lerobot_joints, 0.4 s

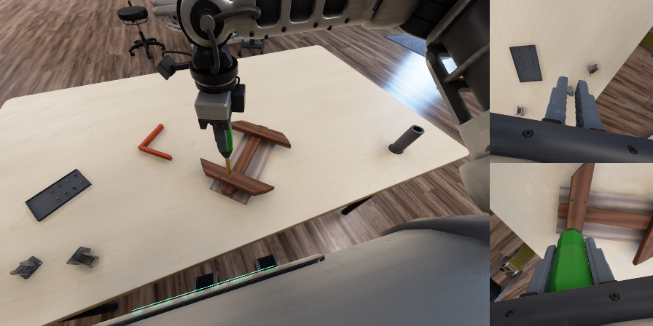R joints 103 24 -95 109 -79 86 13, 372 -42 226, -1 0 -100, 95 -32 -1, 33. L joints 103 62 -73 105 -75 116 -22, 391 300 352, 0 0 -100, -94 -35 0, 12. Torso joints 397. Base. Head -15 55. Camera 110 -19 499, 55 -15 -82, -26 -97 0
{"right_j1.pos": 102.8, "right_j2.pos": 24.3, "right_j3.pos": -95.5, "right_j4.pos": 109.1, "right_j5.pos": -78.7, "right_j6.pos": 86.0, "right_j7.pos": 12.9, "right_grip.pos": 30, "left_j1.pos": 102.8, "left_j2.pos": 61.9, "left_j3.pos": -72.7, "left_j4.pos": 104.7, "left_j5.pos": -75.5, "left_j6.pos": 115.8, "left_j7.pos": -22.3, "left_grip.pos": 11, "t1.pos": 396.8, "forward.pos": 0.0, "left.pos": 0.0, "turn_left.pos": 0.0, "pan.pos": -14.9, "tilt.pos": 55.0}

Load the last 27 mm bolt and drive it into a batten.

{"right_j1.pos": 102.6, "right_j2.pos": 24.3, "right_j3.pos": -95.6, "right_j4.pos": 109.3, "right_j5.pos": -79.0, "right_j6.pos": 85.8, "right_j7.pos": 13.1, "right_grip.pos": 0, "left_j1.pos": 102.7, "left_j2.pos": 62.0, "left_j3.pos": -72.7, "left_j4.pos": 104.8, "left_j5.pos": -75.5, "left_j6.pos": 115.8, "left_j7.pos": -22.3, "left_grip.pos": 11, "t1.pos": 397.0, "forward.pos": -0.2, "left.pos": 0.0, "turn_left.pos": 0.0, "pan.pos": -14.8, "tilt.pos": 55.0}
